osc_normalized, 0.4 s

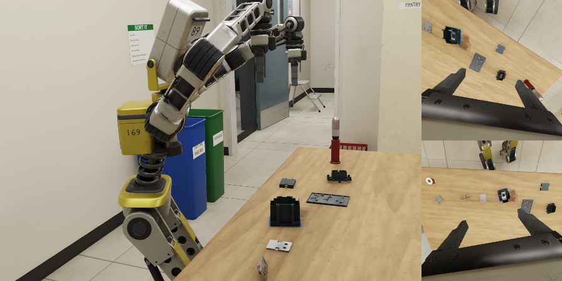R 354 -194 515, 0 0 -100, 14 99 0, 110. L 511 172 448, 0 0 -100, 14 99 0, 110. Base. Camera 235 -1531 667, -3 97 -25, 100 2 -6

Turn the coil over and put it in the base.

[0.023, 0.040, -0.003, -0.009, 0.008, 0.020, -1.00, -0.020, 0.056, -0.002, 0.003, 0.003, 0.020, -1.00, 0.162, -0.019, -0.350]
